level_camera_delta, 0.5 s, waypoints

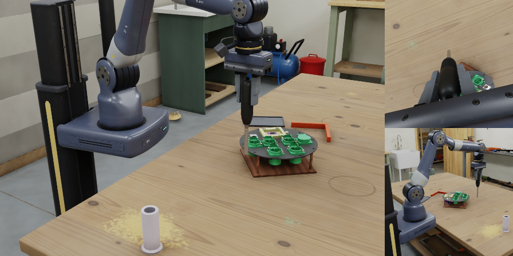R 130 374 1112, 0 100 1, -79 0 62, 31. Base. Camera 652, -1 38 93, 100 2 0

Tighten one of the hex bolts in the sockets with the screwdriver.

R581508578501500499469 B500500500
